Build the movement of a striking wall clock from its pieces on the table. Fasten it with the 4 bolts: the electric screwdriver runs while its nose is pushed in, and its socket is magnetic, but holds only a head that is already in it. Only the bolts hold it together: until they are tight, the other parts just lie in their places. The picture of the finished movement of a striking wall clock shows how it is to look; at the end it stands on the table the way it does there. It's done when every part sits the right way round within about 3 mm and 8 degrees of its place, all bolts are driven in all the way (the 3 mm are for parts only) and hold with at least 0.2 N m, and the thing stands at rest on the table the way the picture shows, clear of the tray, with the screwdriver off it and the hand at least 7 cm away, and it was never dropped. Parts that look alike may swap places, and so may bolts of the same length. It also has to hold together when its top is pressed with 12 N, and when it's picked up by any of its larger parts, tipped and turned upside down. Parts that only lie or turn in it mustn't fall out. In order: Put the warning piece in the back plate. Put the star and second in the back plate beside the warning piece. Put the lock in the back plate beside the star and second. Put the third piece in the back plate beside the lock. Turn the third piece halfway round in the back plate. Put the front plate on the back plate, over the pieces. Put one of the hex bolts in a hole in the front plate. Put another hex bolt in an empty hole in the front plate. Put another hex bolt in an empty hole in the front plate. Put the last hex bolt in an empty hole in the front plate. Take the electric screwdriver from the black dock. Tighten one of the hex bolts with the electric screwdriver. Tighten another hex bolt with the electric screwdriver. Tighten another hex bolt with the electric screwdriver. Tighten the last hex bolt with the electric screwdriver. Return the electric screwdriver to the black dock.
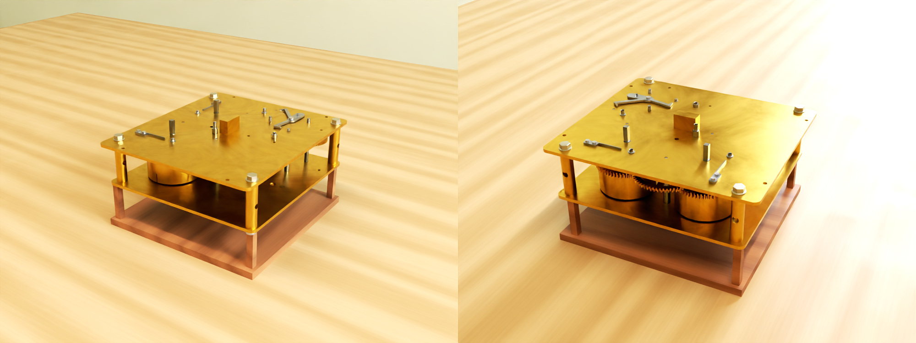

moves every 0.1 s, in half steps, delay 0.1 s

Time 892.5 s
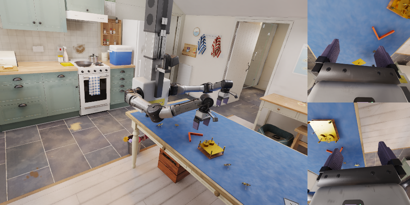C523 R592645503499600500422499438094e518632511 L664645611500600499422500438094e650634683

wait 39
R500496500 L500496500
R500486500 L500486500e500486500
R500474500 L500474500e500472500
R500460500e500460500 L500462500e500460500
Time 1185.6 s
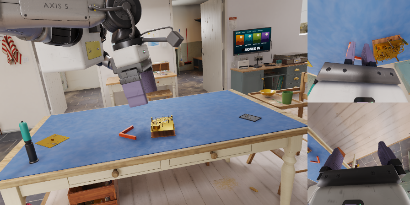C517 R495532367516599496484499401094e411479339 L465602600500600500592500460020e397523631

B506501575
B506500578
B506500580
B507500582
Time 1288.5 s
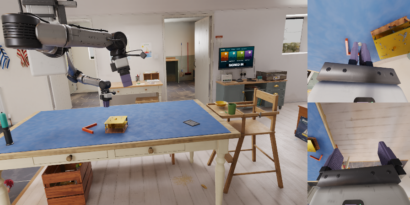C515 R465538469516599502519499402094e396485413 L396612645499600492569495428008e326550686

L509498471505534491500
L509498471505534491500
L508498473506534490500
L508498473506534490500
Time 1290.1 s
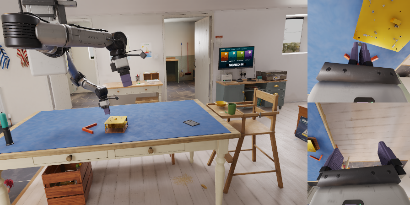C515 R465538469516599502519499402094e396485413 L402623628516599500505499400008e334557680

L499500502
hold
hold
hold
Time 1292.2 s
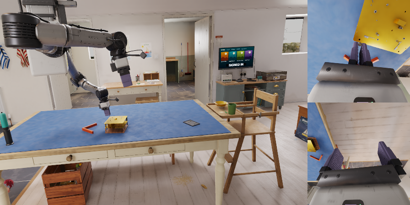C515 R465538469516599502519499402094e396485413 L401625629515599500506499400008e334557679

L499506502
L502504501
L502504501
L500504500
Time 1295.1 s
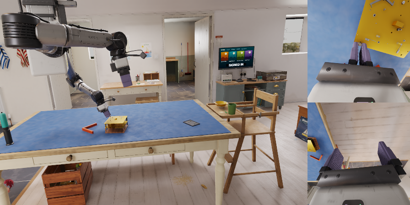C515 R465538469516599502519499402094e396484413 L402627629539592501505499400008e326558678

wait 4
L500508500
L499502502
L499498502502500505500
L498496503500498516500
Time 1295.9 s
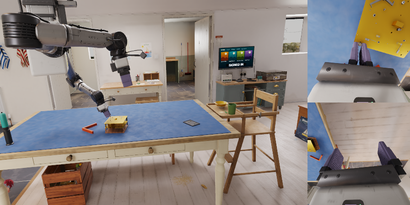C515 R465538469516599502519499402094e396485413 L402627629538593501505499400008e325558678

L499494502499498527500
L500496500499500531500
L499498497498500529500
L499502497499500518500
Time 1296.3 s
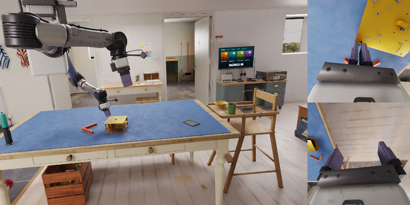C515 R465538469517599502519499402094e396485413 L402627629520598501506499400008e331558679

L500506500
L502506501
hold
hold
L503506499500500500500
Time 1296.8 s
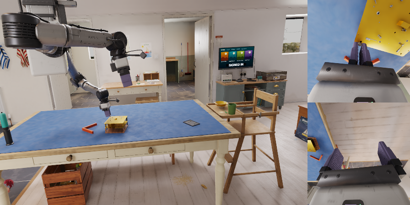C515 R465538469516599502519499402094e396484413 L402627629515599500506500400008e334558678

hold
L504506500
L504506500499500497500
L504506500499500493500
L502506501501500487500
L500508500501500482500e482498504
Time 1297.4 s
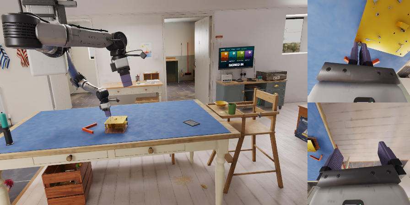C515 R465538469516599502519499402094e396485413 L402627629517599500506499400008e334558678

L500508500502500480500
L499508502502500480500
L497510501502500480500
L497510501500500484500
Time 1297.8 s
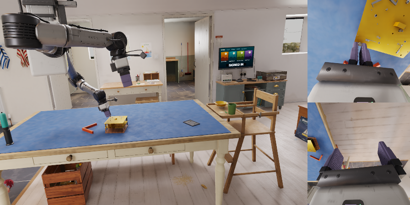C515 R465538469516599502519499402094e396485413 L403627629531595501505499400008e329558679

L497510501499500493500
L497510501
hold
hold
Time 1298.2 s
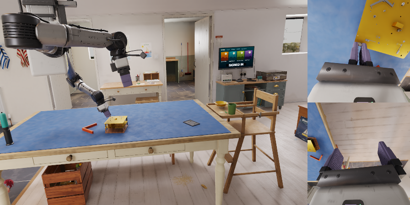C515 R465538469516599502519499402094e396485413 L403627629539592501505499400008e326558679

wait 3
L497504498
L496498495
L497496494501500514500
L499494497499500527500
L502494501499500531500
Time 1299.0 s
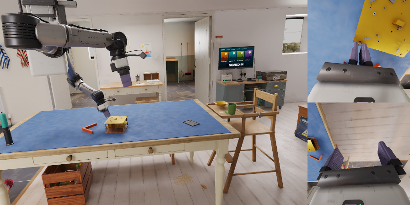C515 R465538469516599502519499402094e396485413 L402627629529596501505499400008e329558679

L497498501499500531500
L497502498498500520500
L501504498
L500504500
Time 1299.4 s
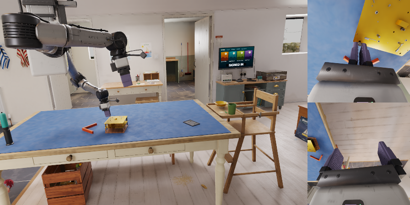C515 R465538469516599502519499402094e396485413 L402627629515599500505499400008e334558678

L502504501
L503504499
hold
L503504499
L504506500
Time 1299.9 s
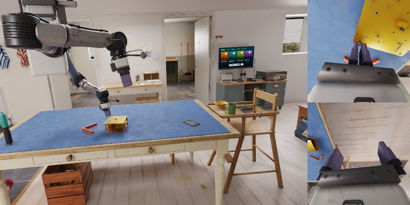C515 R465538469516599502519499402094e396485413 L402627629515599500505499400008e334558678

L504506500501500498500
L502506501500500496500
L499504502500500488500
L499502502501500482500
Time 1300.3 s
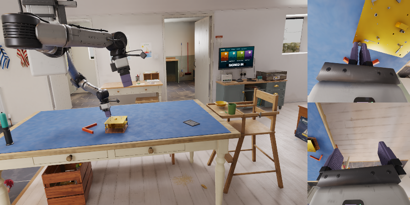C515 R465538469516599502519499402094e396485413 L403628628516599500505499400008e334559678

L497502501502500480500
L497502501503500479500
L497504501502498480500
L497504501501498482500e481498501
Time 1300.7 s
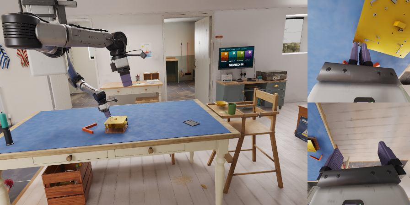C515 R465538469516599502519499402094e396485413 L402628629530595501505499400008e329558678

L497504501501500489500
hold
hold
hold
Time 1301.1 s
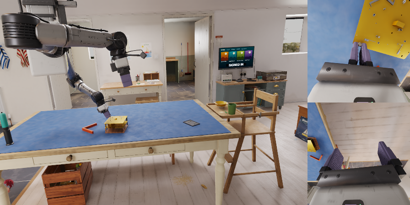C515 R465538469517599502519499402094e396485413 L402629629538592502505500400008e326558678

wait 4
L501500503500500500514
L501500503500500500504
hold
hold
hold
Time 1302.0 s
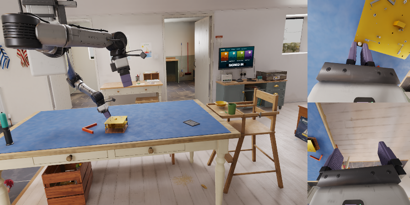C515 R465538469516599502519499402094e396485413 L402629629538592502505500400012e326558678

hold
hold
L498492499
L494482499
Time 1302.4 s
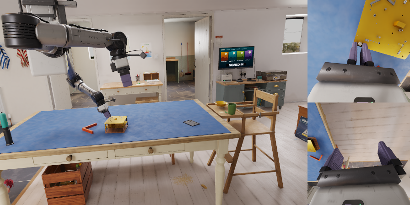C515 R465538469516599502519499402094e396485413 L402629629538592502505500400012e326558678

L493470501
L495458502
L497448501
L500440500
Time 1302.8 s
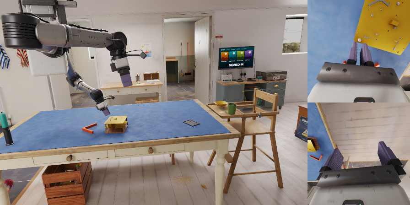C515 R465538469516599502519499402094e396485413 L401621629538592502505499400012e325555681

L502448501
L500464500
L500482500
L500494500
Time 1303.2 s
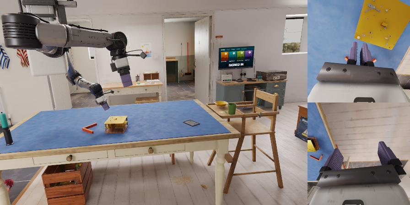C515 R465538469516599502519499402094e396485413 L401612629538592502505500400012e325553683

hold
hold
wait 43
B502500498
B508498494
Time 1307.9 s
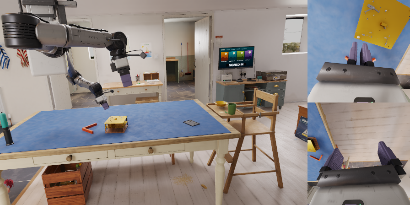C515 R465538469516599502519499402094e396485413 L401611629538592502505500400012e325553684

B516495489
B525493484
B533491478
B540489473
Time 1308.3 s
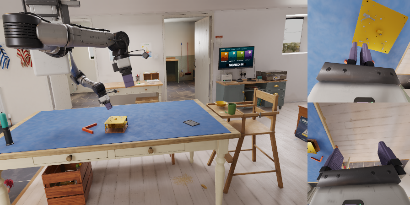C515 R469538466517599502516499401094e398485412 L409611628538592500502499400012e335553685

B547489469
B553489465
B559489461
B563490458
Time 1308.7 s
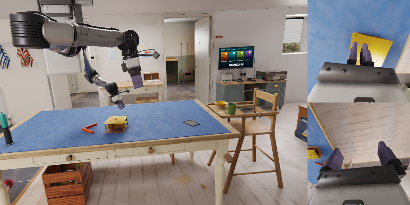C515 R480538457517599500507499400094e405485410 L436611624538592497493500400012e367553687

B567491456
B569493456
B570495455
B570498455
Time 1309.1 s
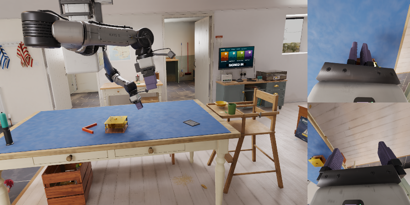C515 R497538444517599498492499400094e417485409 L478611616537592491479500402012e425553688

B569501456
B567502457
B563504459
B558506462
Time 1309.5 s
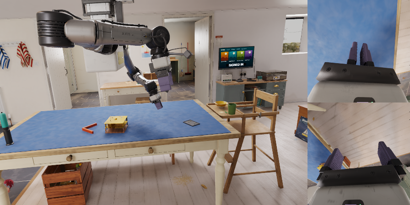C515 R510538435516599496479499402094e426485412 L514611608536592487466500406012e470553687

B551507466
B545507470
B538507475
B530507479
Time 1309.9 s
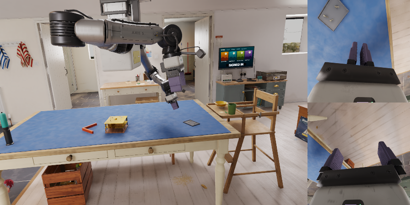C515 R518538430516599494471499404094e431485414 L537611602535592483458500409012e496553686

B522505484
B514503490
B506502496
hold
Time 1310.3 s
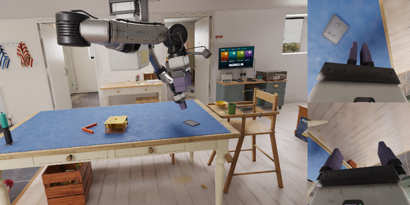C515 R522538428515599493466499406094e434485416 L550611598534592482453499412012e513553684

hold
hold
hold
hold
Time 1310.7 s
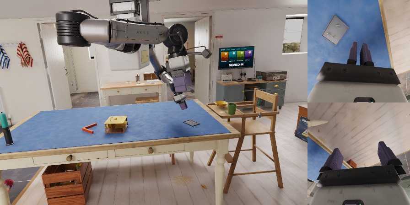C515 R522538428515599493466499406094e434485416 L550611598534592482453500412012e513553684

hold
hold
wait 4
L501502503501496503500
L505506507501488510500
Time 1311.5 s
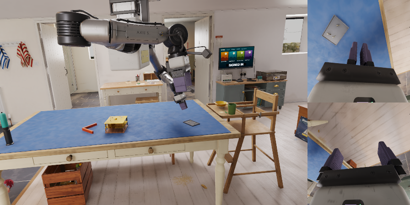C515 R522538428515599493466499406094e434485416 L550611598533592482453499412012e513553684

L509510512500480516500
L512510516500474521500
L511512517501472523500
L512512516501472523500
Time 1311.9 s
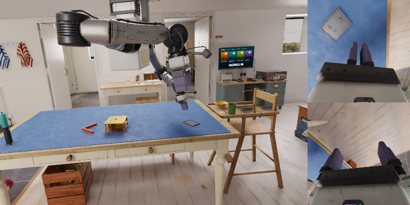C515 R522538428515599493466499406094e434485416 L552613601524596487468495405012e514553683

L512514516502472522500
L512514516501470523500
L512512516501470523500
L513510518501472523500
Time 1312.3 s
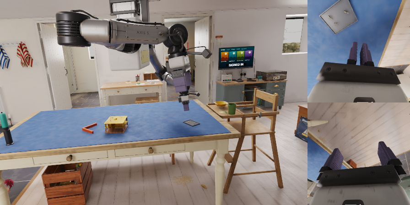C515 R522538428515599493466499406094e434485416 L554616605509599491491492401012e515554681

L513512518501472523500
L512512516502472522500
L511510513503472524500
L511510513501472523500
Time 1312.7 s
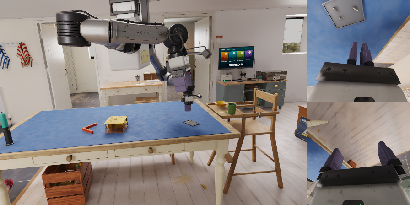C515 R522538428515599493466499406094e434485416 L557619609491599492516493402012e517555679

L513510514502472522500
L513512514502470522500
L514512512499470522500
L513510514493472521500
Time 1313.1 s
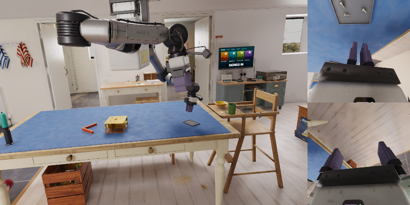C515 R522538428515599493466499406094e434485416 L560621611477597488538498408012e518557677

L513510514488472518500
L514512512485472515500
L515510510483472514500
L515510510482472515500
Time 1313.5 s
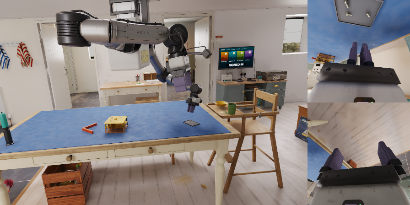C515 R522538428515599493466499406094e434485416 L563623614469591472557495418012e517557677

L517510511482470515500
L517510511482470515500
L517510511482472515500
L515510510483472514500
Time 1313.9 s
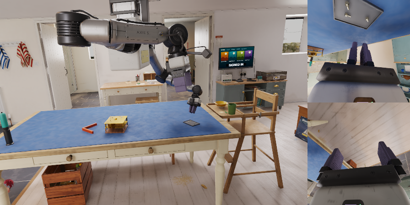C515 R522538428515599493466499406094e434485416 L567625617467583456573493432012e516559676

L513510509483470514500
L513510509482470515500
L514508508482472515500
L514508508482472515500
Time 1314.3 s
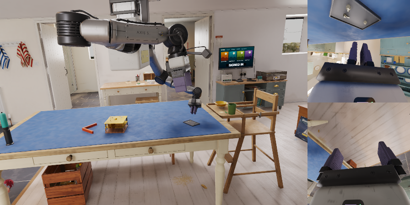C515 R522538428515599493466499406094e434485416 L570627619470573438586494450012e514561674

L514508508483472514500
L512506507483472514500
L512512507486476513500
L515522510491484509500
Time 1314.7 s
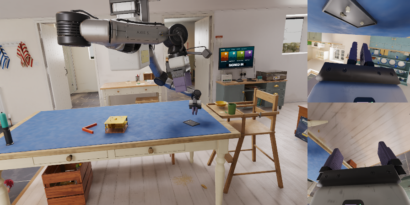C515 R522538428515599493466499406094e434485416 L573629621477561424595498470012e512563672

L514528508495492504500
L507532504
L500526500
hold
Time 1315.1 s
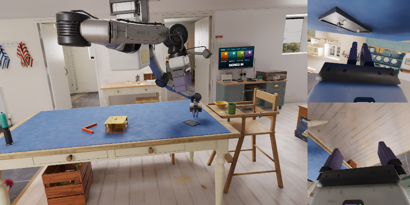C515 R522538428515599493466499406094e434485416 L574636622479558421597501475012e515566666

hold
L502500501
hold
hold
hold
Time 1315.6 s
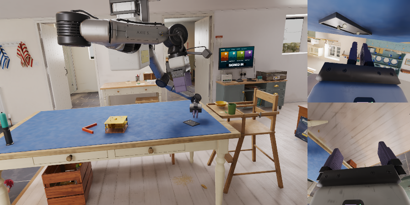C515 R522538428515599493466499406094e434485416 L575636622479558421597500475012e515566666

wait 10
L497502496
L495508488500498500500
L493512480500496500500
L490514476
L489514475500498500500e493506496
